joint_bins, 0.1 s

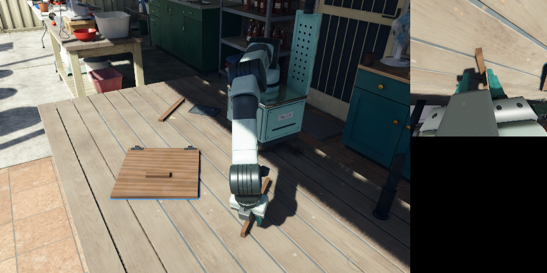R joints -42 81 18 45 -12 80 18, 354 406 49, -34 -25 -91, 58 -81 0, 40. Camera 830 963 729, -43 -75 -49, -87 50 0

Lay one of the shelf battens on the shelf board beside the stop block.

128 129 128 127 128 128 128 108
